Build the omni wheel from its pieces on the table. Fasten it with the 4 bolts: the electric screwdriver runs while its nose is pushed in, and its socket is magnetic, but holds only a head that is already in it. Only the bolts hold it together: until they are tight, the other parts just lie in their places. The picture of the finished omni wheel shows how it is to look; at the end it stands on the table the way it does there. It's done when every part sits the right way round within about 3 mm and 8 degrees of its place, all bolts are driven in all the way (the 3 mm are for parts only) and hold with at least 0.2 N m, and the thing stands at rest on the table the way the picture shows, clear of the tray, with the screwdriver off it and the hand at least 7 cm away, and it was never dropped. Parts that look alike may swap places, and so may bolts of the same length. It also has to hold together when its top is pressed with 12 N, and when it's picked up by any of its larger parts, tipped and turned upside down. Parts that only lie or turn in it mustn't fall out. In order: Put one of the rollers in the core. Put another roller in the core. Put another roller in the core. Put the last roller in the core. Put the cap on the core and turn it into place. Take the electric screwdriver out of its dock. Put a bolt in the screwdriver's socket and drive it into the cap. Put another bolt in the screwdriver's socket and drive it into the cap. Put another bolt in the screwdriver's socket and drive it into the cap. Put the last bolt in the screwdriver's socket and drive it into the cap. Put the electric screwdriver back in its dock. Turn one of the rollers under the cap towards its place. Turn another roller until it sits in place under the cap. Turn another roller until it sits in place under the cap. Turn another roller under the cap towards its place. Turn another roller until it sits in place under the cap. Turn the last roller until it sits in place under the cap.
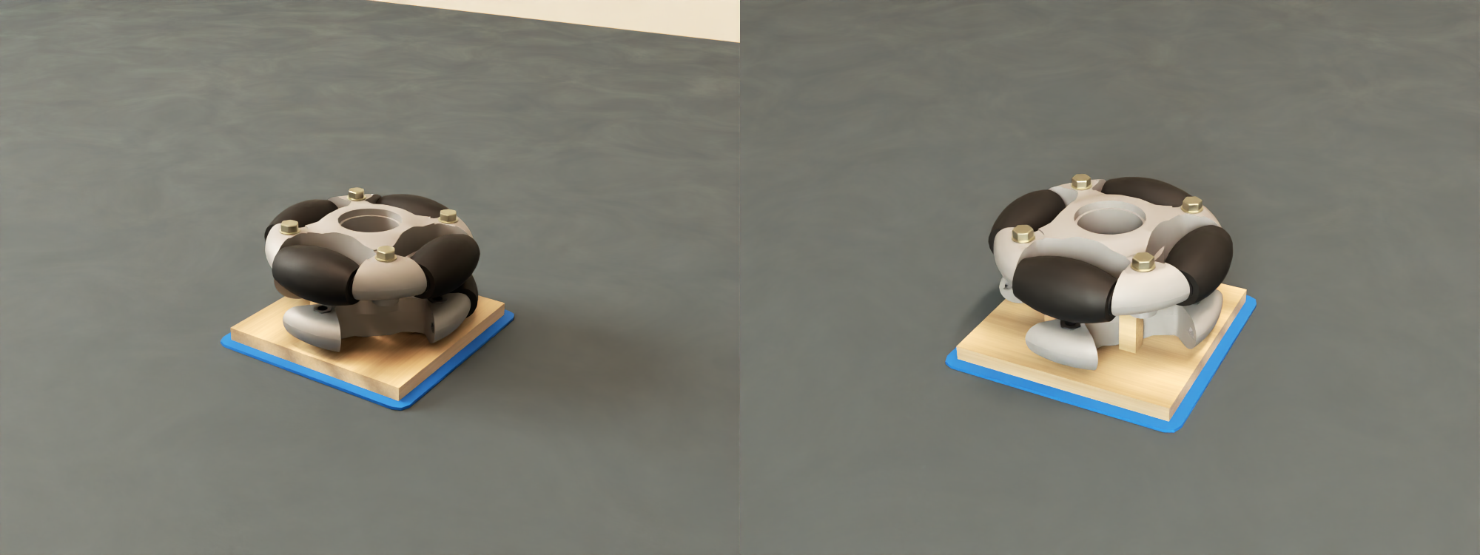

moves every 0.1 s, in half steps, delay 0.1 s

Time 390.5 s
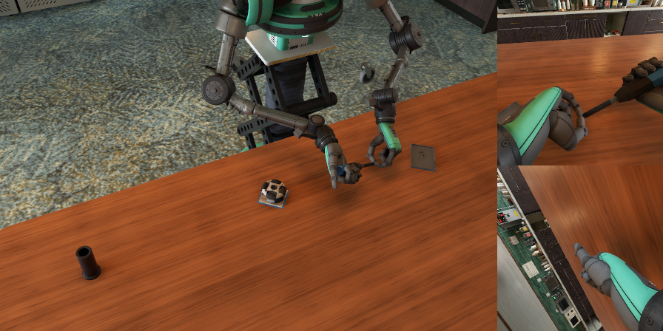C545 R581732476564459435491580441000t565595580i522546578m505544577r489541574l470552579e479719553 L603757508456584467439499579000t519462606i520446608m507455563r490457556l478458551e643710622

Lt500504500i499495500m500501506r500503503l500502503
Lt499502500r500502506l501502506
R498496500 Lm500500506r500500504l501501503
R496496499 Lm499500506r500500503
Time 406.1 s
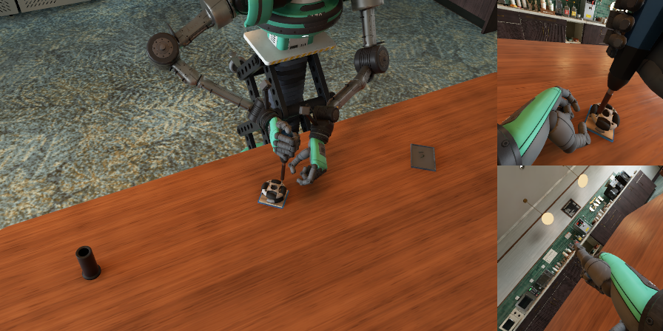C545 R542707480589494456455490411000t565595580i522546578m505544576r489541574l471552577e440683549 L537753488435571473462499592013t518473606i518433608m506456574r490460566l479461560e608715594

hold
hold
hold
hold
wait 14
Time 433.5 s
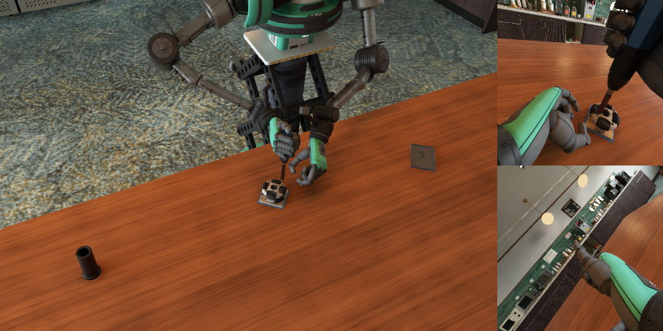C545 R542707480589494456455490411000t565595580i522546578m505544576r489541574l471552577e440683549 L537753488435571473462499592013t518473606i518433608m506456574r490460566l479461560e608715594

hold
hold
hold
hold
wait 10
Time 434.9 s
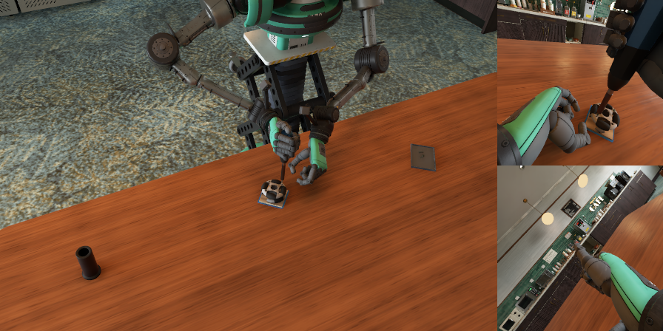C545 R542707480589494456455490411000t565595580i522546578m505544576r489541574l471552577e440683549 L537753488435571473462499592013t518473606i518433608m506456574r490460566l479461560e608715594

hold
hold
hold
hold
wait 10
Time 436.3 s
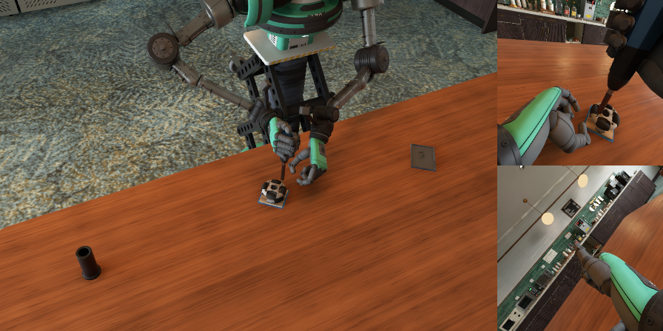C545 R542707480589494456455490411000t565595580i522546578m505544576r489541574l471552577e440683549 L537753488435571473462499592013t518473606i518433608m506456574r490460566l479461560e608715594

hold
hold
hold
hold
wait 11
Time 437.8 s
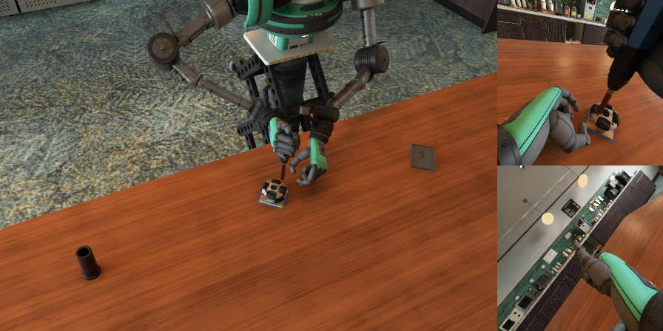C545 R542707480589494456455490411000t565595580i522546578m505544576r489541574l471552577e440683549 L537753488435571473462499592013t518473606i518433608m506456574r490460566l479461560e608715594

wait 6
R500498500
R500502498
R499508496
R499508496
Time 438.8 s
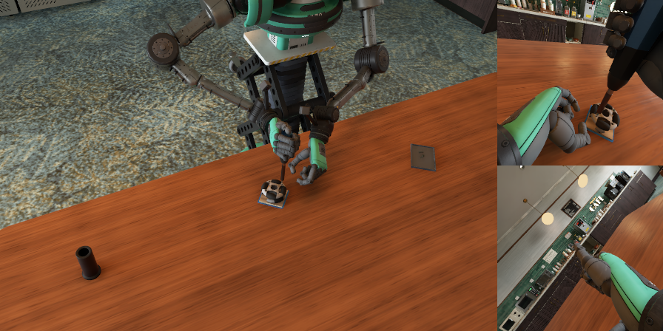C545 R542708479589494456455490411000t565595580i522546578m505544576r489541574l471552577e440683549 L537753488435571473462499592013t518473606i518433608m506456574r490460566l479461560e608715594

R500504498
R502502500
R502504502
R502504502
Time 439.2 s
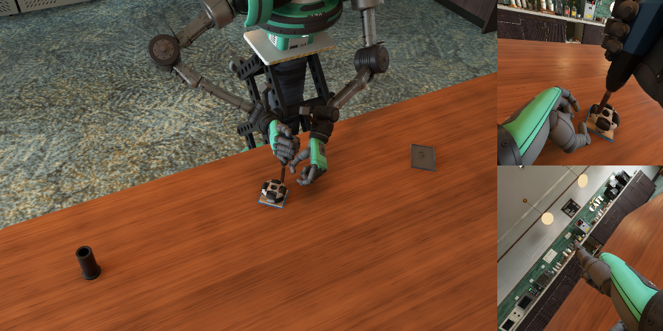C545 R542709479589494456455490411000t565595580i522546578m505544576r489541574l471552577e440684549 L537753488435571473462499592013t518473606i518433608m506456574r490460566l479461560e608715594

hold
hold
hold
hold
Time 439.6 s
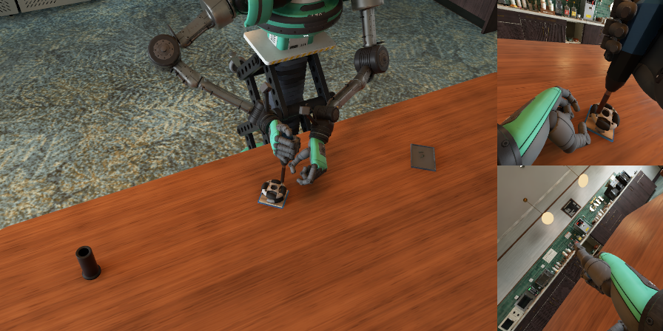C545 R542709479589494456455489411000t565595580i522546578m505544576r489541574l471552577e440684549 L537753488435571473462499592013t518473606i518433608m506456574r490460566l479461560e608715594

hold
hold
hold
hold
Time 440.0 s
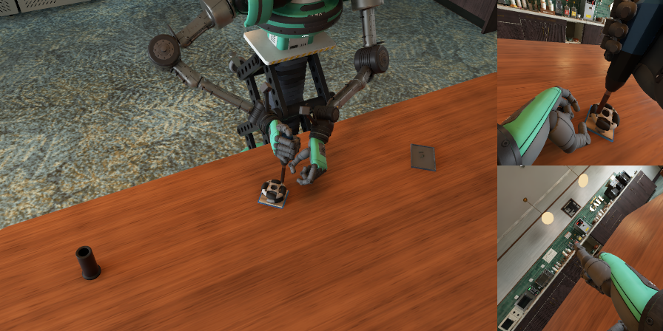C545 R542709479589494456455489411000t565595580i522546578m505544576r489541574l471552577e440684549 L537753488435571473462499592013t518473606i518433608m506456574r490460566l479461560e608715594

hold
hold
hold
hold
